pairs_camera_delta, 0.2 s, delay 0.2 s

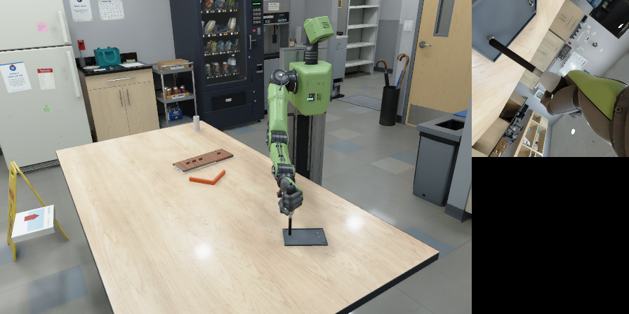R 146 171 1179, -62 37 -69, 78 25 -57, 0, tips 35 64 102, 20 38 68, 5 37 67, -10 34 61. Base. Camera 778, -4 -92 -40

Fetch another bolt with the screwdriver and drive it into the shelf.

position x=-10 y=-2 z=-1 rotation rx=-0.2 ry=+0.5 rz=-0.2 thumb thumb_x=+0 thumb_y=+1 thumb_z=-1 index index_x=+1 index_y=+6 index_z=-10 middle middle_x=+0 middle_y=+9 middle_z=-9 ring ring_x=-1 ring_y=+9 ring_z=-8
